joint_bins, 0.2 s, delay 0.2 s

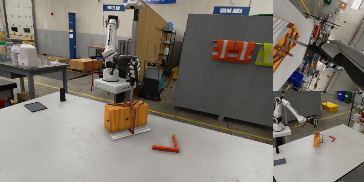R joints -41 11 119 -53 -52 -18, 474 553 311, 68 66 -32, -69 72 1, 0, tips 92 136 113, 31 50 89, 8 51 78, -17 52 69, -42 62 70. Torso joints 482. Base. Camera 1173 1024 503, -81 -51 -30, -56 82 10

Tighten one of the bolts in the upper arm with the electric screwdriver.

128 129 129 131 127 125 1 128 128 128 128 128 128 128 128 128 128 128 128 128 128 128 128 128 128 128
